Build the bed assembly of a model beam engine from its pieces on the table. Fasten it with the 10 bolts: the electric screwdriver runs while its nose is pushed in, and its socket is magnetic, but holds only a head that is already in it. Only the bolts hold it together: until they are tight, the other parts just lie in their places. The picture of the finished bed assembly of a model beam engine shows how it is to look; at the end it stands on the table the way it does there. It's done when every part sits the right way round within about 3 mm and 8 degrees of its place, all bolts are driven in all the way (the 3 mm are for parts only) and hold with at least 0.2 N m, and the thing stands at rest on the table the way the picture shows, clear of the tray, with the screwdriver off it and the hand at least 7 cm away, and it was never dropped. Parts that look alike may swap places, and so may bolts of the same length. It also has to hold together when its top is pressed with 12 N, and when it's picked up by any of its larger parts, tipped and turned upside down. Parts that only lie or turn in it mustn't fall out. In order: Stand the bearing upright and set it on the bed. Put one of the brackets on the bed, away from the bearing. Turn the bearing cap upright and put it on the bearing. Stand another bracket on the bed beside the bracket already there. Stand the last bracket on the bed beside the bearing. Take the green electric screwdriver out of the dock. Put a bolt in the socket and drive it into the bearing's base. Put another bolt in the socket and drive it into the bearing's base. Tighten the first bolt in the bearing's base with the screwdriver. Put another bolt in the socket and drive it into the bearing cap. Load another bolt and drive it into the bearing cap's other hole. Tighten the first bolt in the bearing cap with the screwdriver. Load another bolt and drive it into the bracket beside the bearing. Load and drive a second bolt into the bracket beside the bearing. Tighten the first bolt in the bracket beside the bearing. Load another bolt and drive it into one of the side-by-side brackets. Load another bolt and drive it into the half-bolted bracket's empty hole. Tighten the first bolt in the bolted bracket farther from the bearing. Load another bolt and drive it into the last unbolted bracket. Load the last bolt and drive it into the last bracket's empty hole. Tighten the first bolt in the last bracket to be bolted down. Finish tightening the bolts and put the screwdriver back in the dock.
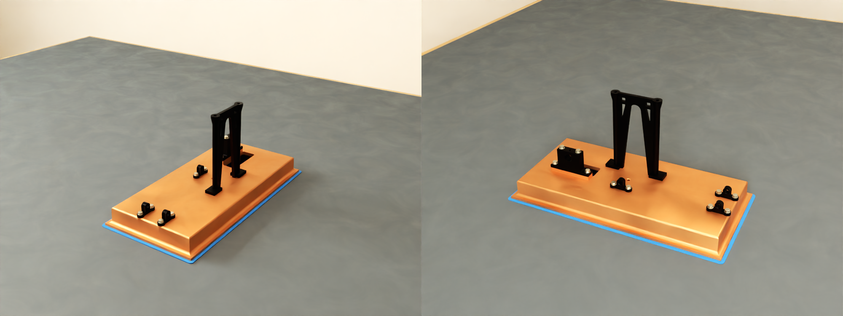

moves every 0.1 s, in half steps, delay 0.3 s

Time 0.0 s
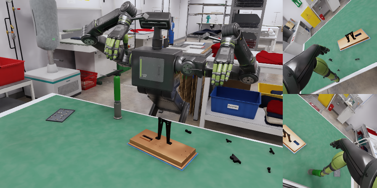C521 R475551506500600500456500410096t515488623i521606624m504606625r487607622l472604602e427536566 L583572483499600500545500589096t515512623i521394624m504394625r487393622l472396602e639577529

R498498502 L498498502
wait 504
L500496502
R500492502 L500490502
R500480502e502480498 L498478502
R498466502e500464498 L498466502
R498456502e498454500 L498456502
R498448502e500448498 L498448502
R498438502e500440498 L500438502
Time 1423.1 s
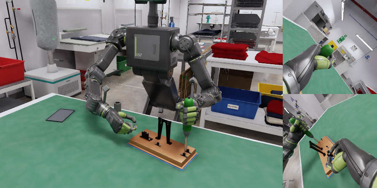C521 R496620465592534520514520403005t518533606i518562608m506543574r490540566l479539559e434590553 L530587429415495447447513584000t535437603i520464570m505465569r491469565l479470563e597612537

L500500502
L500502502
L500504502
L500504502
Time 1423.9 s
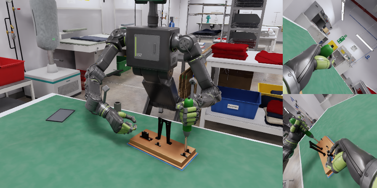C521 R496620465592534520514520403005t518533606i518562608m506543574r490540566l479539559e434590553 L530588429415495447447513584000t535437603i520464570m505465569r491469565l479470563e596612537

hold
hold
Li500492486
hold
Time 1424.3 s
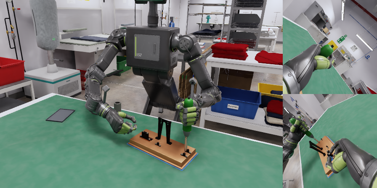C521 R496620465592534520514520403005t518533606i518562608m506543574r490540566l479539559e434590553 L530588429415495447447513584000t535437603i520464570m506465569r491469565l478470563e597612537

L500500502
L502494502
L504490503
L503492505
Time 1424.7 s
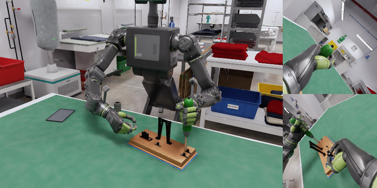C521 R496620465592534520514520403005t518533606i518562608m506543574r490540566l479539559e434590553 L530588429415495447447513584000t535437603i519464570m506465569r491469565l478470563e597612537

L503490505i501493486m499488490
L501488504
L499484504
L499480506
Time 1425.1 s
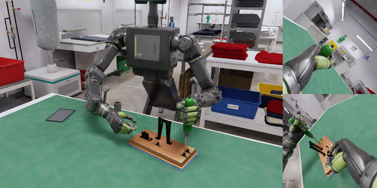C521 R496620465592534520514520403005t518533606i518562608m506543574r490540566l479539559e433590553 L531587429415494447447512584000t535437603i519464570m506465569r491469565l478470563e597612537

L497484506r498488489e519484487
L497484504
L500480502
L500480502
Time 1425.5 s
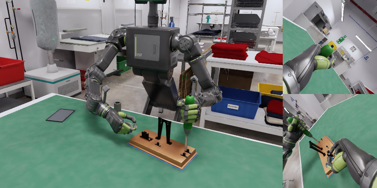C521 R496620465592534520514520403005t518533606i518562608m506543574r490540566l479539559e433590553 L531585430415493447447512584000t535437603i520464570m505465569r491469565l478470563e597611537

L499482504
L499488504m500488490
hold
hold
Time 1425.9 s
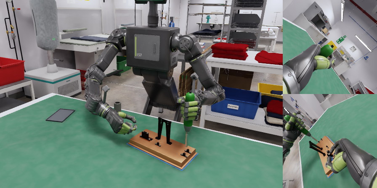C521 R496620465592534520514520403005t518533606i518562608m506543574r490540566l479539559e433590553 L531582429415493448447513584000t535437603i520464570m505465569r491469565l478470563e600609535

hold
hold
hold
hold
hold
Lr499487489
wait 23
Ll501490485
hold
hold
hold
hold
hold
Lr498488489
Ll500491485
hold
hold
Li501492486
hold
Lr499488489
hold
hold
hold
hold
hold
hold
L502496500
L509494496
L516496491m500489489
L516506489
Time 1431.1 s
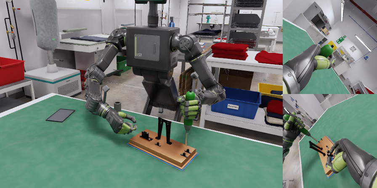C521 R496620465592534520514520403005t518533606i518562608m506543574r490540566l479539559e433590553 L531581429415493448447513584000t535437603i520464570m505465569r491469565l478470563e601608534

L514512490
L507514495
L500510502
Lm500488490
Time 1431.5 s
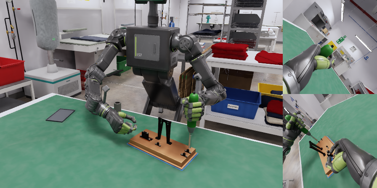C521 R496620465592534520514520403005t518533606i518562608m506543574r490540566l479539559e433590553 L534582427415493448447513584000t535437603i520464570m506466569r491469565l478470563e601608534

hold
hold
L500496502
hold
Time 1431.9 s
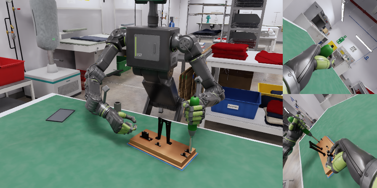C521 R496620465592534520514520403005t518533606i518562608m506543574r490540566l479539559e433590553 L535585426415493448447513584000t535437603i520464570m505465569r491469565l478470563e600609535

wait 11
Lm499488490
hold
hold
hold
L499498504
L499500504
L499502504
L499502504
L499502504
hold
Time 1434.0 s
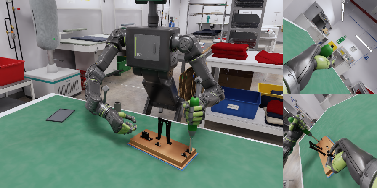C521 R496620465592534520514520403005t518533606i518562608m506543574r490540566l479539559e433590553 L535586426415493448447513584000t535437603i520464570m505465569r491469565l478470563e599610535

L498500502
L498502502
L496504501m500488490
L496506499
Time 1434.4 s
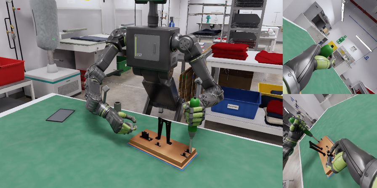C521 R496620465592534520514520403005t518533606i518562608m506543574r490540566l479539559e433590553 L535586426415493448447513584000t535437603i520464570m505465569r491469565l478470563e599610536

L496506499
hold
L498504502
hold
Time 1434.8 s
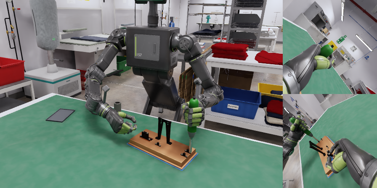C521 R496620465592534520514520403005t518533606i518562608m506543574r490540566l479539559e434590553 L534587426415494448447513584000t535437603i520464570m506465569r491469565l478470563e599610535

hold
L502504502
L500506502
hold
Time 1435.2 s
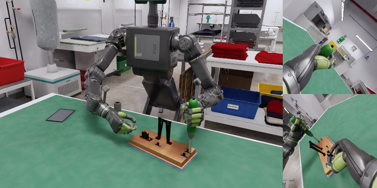C521 R496620465592534520514520403005t518533606i518562608m506543574r490540566l479539559e434590553 L534587426415494448447513584000t535437603i520464570m506465569r491469565l478470563e598610535

hold
hold
hold
Lm500489489
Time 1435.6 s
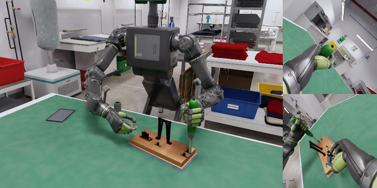C521 R496620465592534520514520403005t518533606i518562608m506543574r490540566l479539559e434590553 L534588426415495447447513584000t535437603i520464570m506465569r491469565l478470563e599610535

hold
hold
hold
hold
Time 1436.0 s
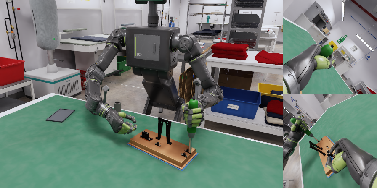C521 R496620465592534520514520403005t518533606i518562608m506543574r490540566l479539559e434590553 L534588426415495447447513584000t535437603i520464570m506465569r491469565l478470563e598610535

L500502502
L500504502
hold
hold
